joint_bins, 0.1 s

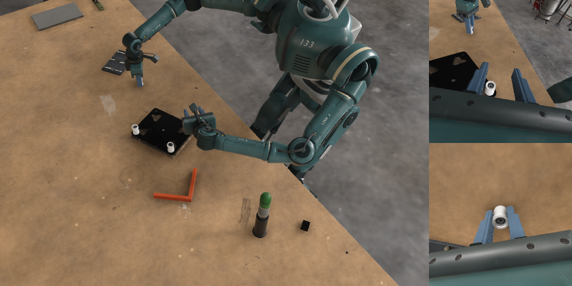R joints 84 56 -103 63 -85 73 -147, 524 -462 17, -1 0 -100, 44 90 0, 24. L joints 62 17 -66 69 -55 66 -77, 482 -89 139, -29 -89 -35, -95 31 -3, 42. Torso joints 323. Base. Camera 988 813 1256, -34 -52 -78, -83 55 0

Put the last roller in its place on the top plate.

129 129 128 129 128 129 128 34 131 142 123 141 127 126 127 98 129 128 128 128
